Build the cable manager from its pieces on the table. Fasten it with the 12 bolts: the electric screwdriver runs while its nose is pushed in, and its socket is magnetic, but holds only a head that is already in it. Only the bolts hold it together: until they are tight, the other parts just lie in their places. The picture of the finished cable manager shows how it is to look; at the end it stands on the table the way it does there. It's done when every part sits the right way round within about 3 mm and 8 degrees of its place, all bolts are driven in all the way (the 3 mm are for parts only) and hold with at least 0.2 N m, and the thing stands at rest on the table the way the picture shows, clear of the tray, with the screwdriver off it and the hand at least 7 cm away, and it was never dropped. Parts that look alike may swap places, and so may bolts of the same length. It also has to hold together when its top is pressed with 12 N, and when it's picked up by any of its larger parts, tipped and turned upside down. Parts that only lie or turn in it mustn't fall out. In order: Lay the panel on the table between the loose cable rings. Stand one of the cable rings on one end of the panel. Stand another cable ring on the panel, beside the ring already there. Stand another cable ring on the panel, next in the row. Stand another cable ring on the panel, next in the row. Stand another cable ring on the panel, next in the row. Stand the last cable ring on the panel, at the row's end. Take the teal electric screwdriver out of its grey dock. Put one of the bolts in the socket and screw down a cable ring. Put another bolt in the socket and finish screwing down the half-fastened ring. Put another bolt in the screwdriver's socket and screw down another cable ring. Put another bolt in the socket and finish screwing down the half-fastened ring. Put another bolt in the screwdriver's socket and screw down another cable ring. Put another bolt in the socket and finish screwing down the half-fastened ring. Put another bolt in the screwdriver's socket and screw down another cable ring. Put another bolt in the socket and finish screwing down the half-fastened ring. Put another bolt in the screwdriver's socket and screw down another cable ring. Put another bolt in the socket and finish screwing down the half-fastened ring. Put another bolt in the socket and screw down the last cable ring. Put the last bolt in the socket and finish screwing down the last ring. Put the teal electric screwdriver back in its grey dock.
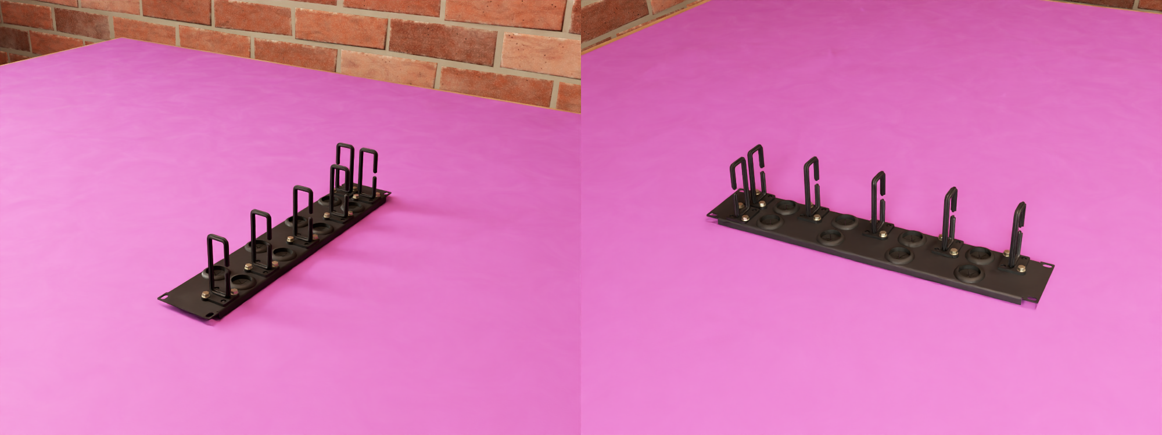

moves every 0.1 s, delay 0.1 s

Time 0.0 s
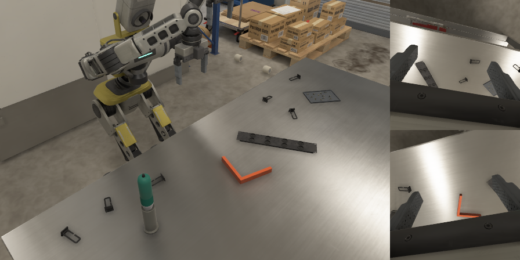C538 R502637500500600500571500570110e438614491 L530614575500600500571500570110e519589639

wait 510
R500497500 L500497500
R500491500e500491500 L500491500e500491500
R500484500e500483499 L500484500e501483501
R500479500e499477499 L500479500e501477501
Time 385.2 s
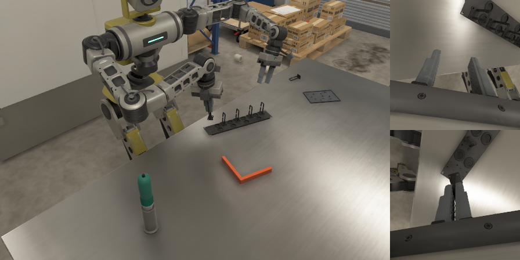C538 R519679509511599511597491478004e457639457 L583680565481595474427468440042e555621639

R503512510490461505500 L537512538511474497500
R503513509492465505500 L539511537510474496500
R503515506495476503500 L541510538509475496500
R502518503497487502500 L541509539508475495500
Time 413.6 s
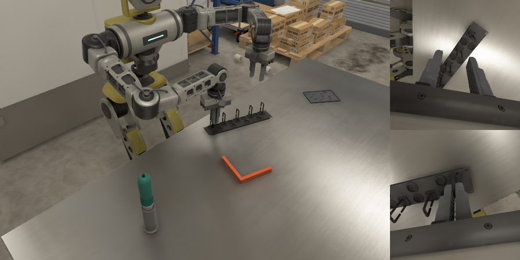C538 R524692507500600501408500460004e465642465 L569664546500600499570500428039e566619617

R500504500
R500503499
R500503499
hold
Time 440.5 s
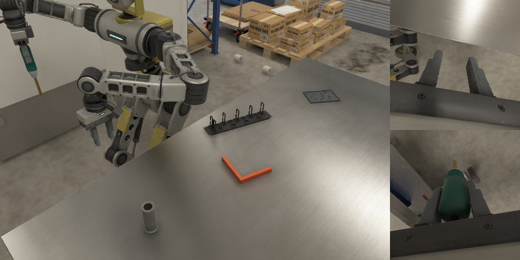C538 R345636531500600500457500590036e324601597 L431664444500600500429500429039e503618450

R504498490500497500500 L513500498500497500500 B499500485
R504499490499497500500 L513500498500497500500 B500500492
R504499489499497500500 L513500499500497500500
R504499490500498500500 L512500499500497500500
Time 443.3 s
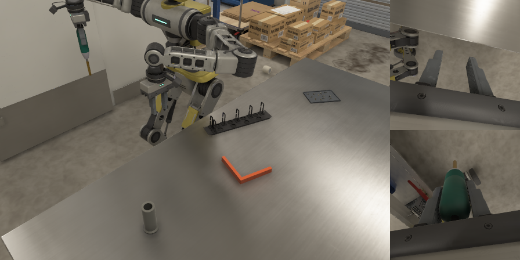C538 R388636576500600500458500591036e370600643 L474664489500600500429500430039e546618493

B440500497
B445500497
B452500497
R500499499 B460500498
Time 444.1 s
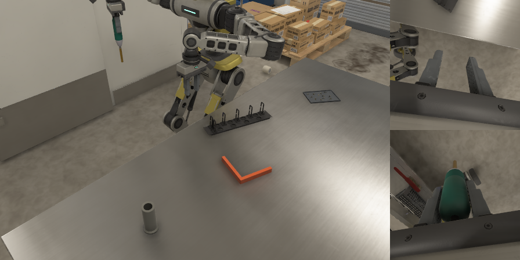C538 R417636607500600500459500591036e399600674 L502664518499600500428500431039e574618522

L501501500
hold
R500499499
hold
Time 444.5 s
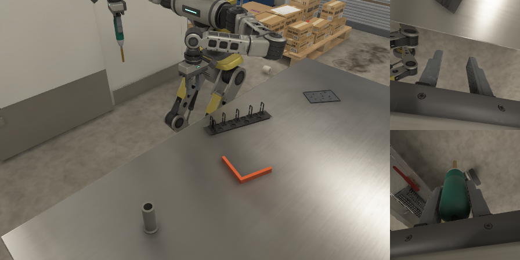C538 R417636607500600500458500591036e400600675 L503664519499600500428500430039e575618522

hold
hold
hold
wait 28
R501499499 L502500500 B500500505
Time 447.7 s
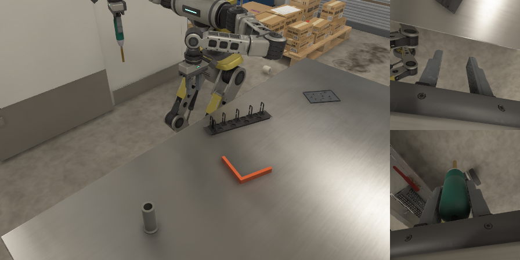C538 R417636607500600500458500591036e400599674 L503664519499600500428500430039e575618523

R502499496500499500500 L505500499500499500500 B500500513
R503499491500497500500 L511500498500497500500 B501500521
R504499488500497500500 L514500499500496500500 B501500529
R506499487500497500500 L515500499500497500500 B501500537
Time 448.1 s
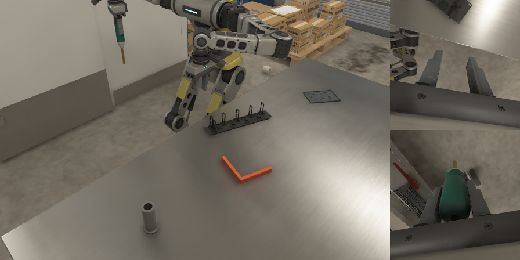C538 R420636599500600500452500588036e399599668 L512664518500600500434500425039e581618525

R506498488500496500500 L516500500500497500500 B501500545
R507498489500496500500 L515500500500496500500 B501500552
R506499489500497500500 L514500501500497500500 B501500558
R506499490499497501500 L513500502500497500500 B502500563
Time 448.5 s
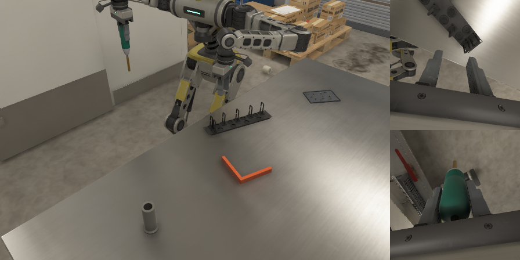C538 R430636580500600500436500577036e397599646 L536664519500600500450499414039e601618538

R507499492499497501500 L512500502500497500500 B502500568
R506498493500498500500 L510500502500498500500 B502500573
R506498495500498500500 L509500503500498500500 B502500576
R506499496500498500500 L508500503500498500500 B502500579
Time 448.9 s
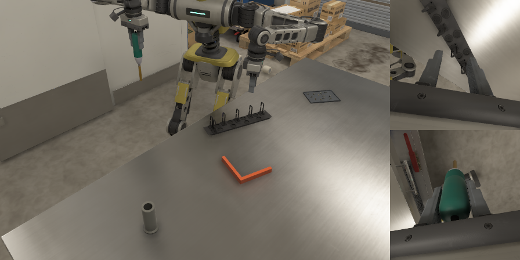C538 R447636559500600500419500558036e401598616 L565664526500600499473499404039e624618561

R505499497 L506500503 B502501581
R504499498500499500500 L504500503500499500500 B502501581
R502499499 L503500502 B502500581
B501500581
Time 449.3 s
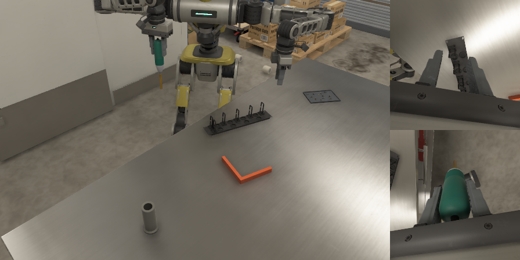C538 R472636542500600500406500534036e412598585 L594664541500600499499499400039e641618591

L499499500 B501500579
R499498501 L498500499 B502500576
R496498501 L497500497 B502500573
R494499501500501500500 L496500496501501500500 B502500569
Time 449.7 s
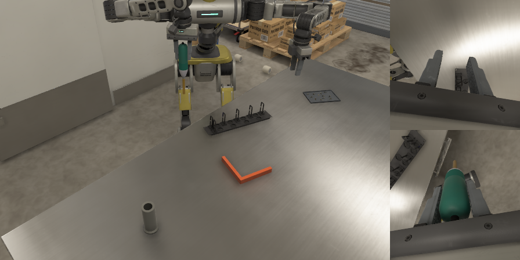C538 R493636534500600500401500514036e428598560 L613664559500600499520499402039e649618621

R494499502500502500500 L496500495500502500500 B502500564
R493499502500502500500 L496500493500502500500 B501500558
R491499501500502500500 L495500491500502500500 B501500552
R490498501500503500500 L494500491500503500500 B501500545
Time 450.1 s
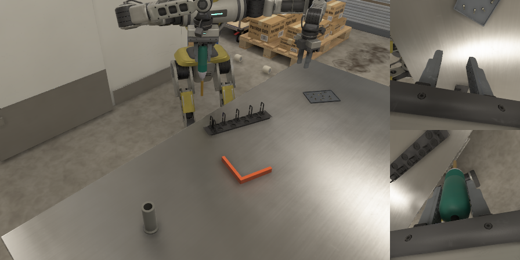C538 R513636530500600500400500494036e443598544 L626664577500600499539500408039e650618643

R489498500500503499500 L493500490500503500500 B501500538
R488499500500503499500 L494500488500503500500 B501500530
R487499501500504500500 L494499487500503500500 B501500522
R487499500500504501500 L493500486500504500500 B500500513
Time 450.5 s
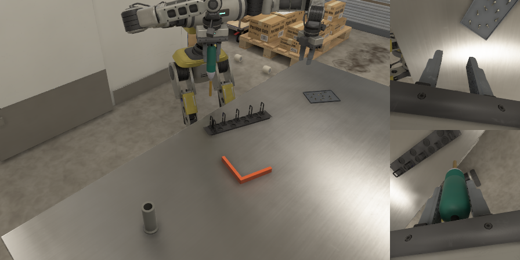C538 R520636529501600500401501488036e450599536 L630664584500600499544500410039e650618653

R486499500500504500500 L493500486500504500500
R486499501500503500500 L493500487500503500500
R490498500500502500500 L494500490500503500500
R495499500 L497500494
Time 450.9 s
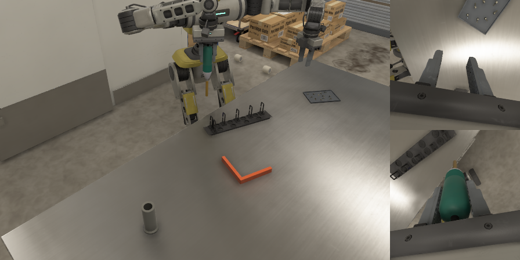C538 R516636529500600500400500492036e447600536 L628664579500600500541500409039e650619649

R498499500500501500500
hold
hold
hold
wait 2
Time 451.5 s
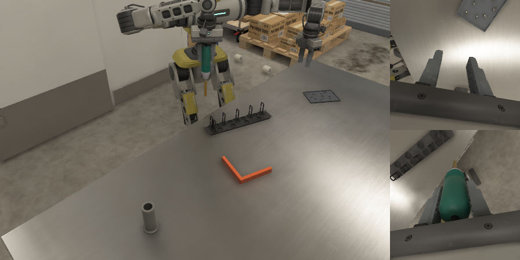C538 R515636529500600500400500493036e446600537 L627664578499600500540500408039e650619647

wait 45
L500500500500500500503
L502501500500506500500
L505504501500513500494
L509507501500524500500
L513510502500536500500
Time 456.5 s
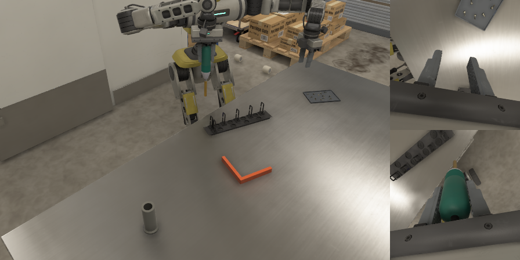C538 R515636529500600500400500493036e446600537 L628665578499600500531500405036e650619647

L515511502500542500500
L516512502500544500495
L517512501499545500500
L517512502499546500500
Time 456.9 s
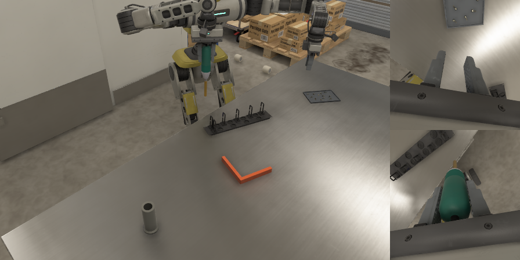C538 R515636529500600500400500493036e446600537 L634669579499600500472500404031e649621650

L516512502500545499500
L516512502500545499496
L516511502500545500500e500499505
L515511503499545500497
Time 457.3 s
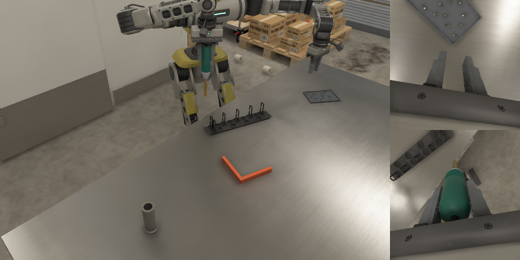C538 R515636529500600500400500493036e446600537 L642675580500600500418500443027e649622652

L516511503499545500500
L517512503500545499500
L517511502500546499500
L517511503500546500496
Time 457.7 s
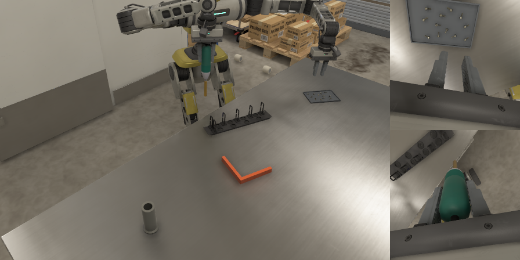C538 R515636529500600500400500493036e446600537 L649680581500600500400500507024e649622653

L516512503500545500500
L516513502500545500500
L516512502500545500500
L515512501500545500495
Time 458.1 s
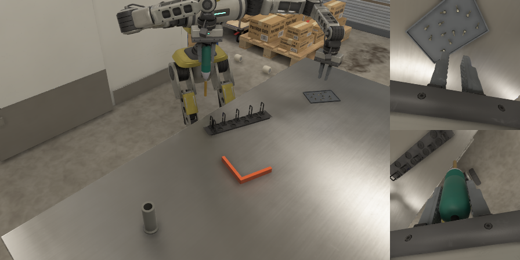C538 R515636529500600500400500493036e446600537 L656685582500600500428500569020e649624654

L515512501500545500500e500499497
L515512502500544500500
L512509502499536500500
L509507501500525500500
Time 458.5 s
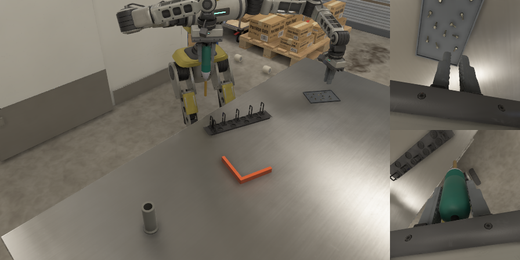C538 R515636529500600500400500493036e446599537 L663690583500600500487500599015e649624653

L506503500500514499500
L502501500
L500500501500501500500
hold
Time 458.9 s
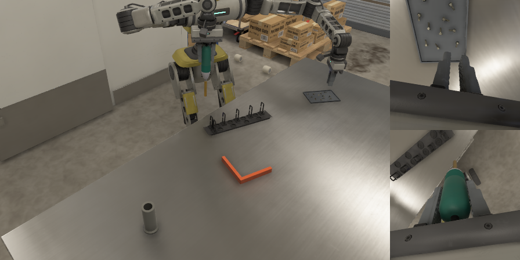C538 R515636529500600500400500493036e446599537 L666692583500600500511500599015e649625652

hold
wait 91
L500502500500500500503
L501505500
L502511501500500500492
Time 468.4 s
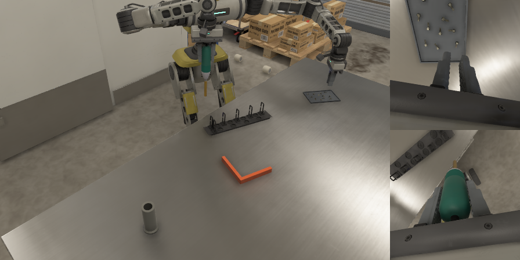C538 R515636529500600500400500493036e446599537 L665693583500600500511500599018e649625652

L502517502500499500500
L501519502
L500517501
L500514501
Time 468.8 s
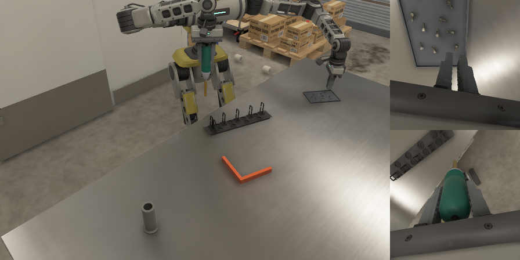C538 R515636529500600500400500493036e446599537 L666699584500600500511500599010e649626651

L500511500
L500508500
L500506500500499500503
L500505500500499500503
